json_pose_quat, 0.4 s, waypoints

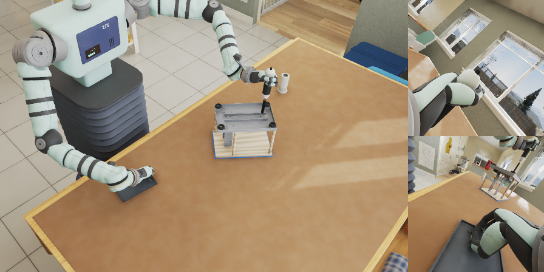R 436 -150 759, -30 24 -92, 37 92 12, 0, tips 16 35 88, 16 44 90, 6 38 53. L 711 249 1110, 76 -64 12, -64 -77 -4, 0, tips 31 -54 86, 16 -29 62, 5 -28 60. Base. Camera 1162 -674 1892, -44 54 -72, 77 64 1
{"right": {"position": [0.436, -0.150, 0.759], "rotation": [0.174, -0.177, -0.964, -0.092], "gripper": 0.000, "thumb": [0.016, 0.035, 0.088], "index": [0.016, 0.044, 0.090], "middle": [0.006, 0.038, 0.053]}, "left": {"position": [0.711, 0.249, 1.110], "rotation": [0.242, 0.618, -0.239, 0.709], "gripper": 0.000, "thumb": [0.031, -0.054, 0.086], "index": [0.016, -0.029, 0.062], "middle": [0.005, -0.028, 0.060]}, "base": [0.000, 0.000, 0.000]}

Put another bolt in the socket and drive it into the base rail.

{"right": {"position": [0.435, -0.150, 0.759], "rotation": [0.178, -0.187, -0.962, -0.088], "thumb": [0.016, 0.038, 0.087], "index": [0.016, 0.042, 0.089]}, "left": {"position": [0.706, 0.245, 1.111], "rotation": [0.244, 0.619, -0.234, 0.709], "thumb": [0.028, -0.063, 0.080], "index": [0.018, -0.038, 0.041], "middle": [0.005, -0.040, 0.047]}}
